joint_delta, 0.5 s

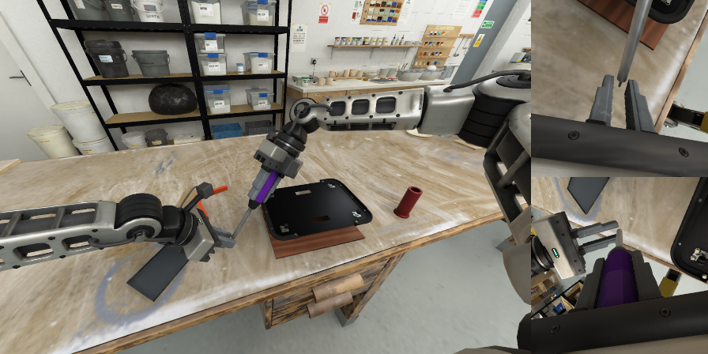R joints 111 48 -116 96 -40 64 16, 437 -128 198, -16 60 -79, 21 -76 -62, 29. L joints 88 31 -104 111 -103 38 9, 414 -39 101, 17 -61 -78, -97 -26 -1, 15. Torso joints 352. Base. Head -20 35. Camera 123 -30 482, 77 -28 -57, -34 -94 0

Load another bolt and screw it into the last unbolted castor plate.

R543479503447485572514472 L507530500521516504477500 B500500500 E500500
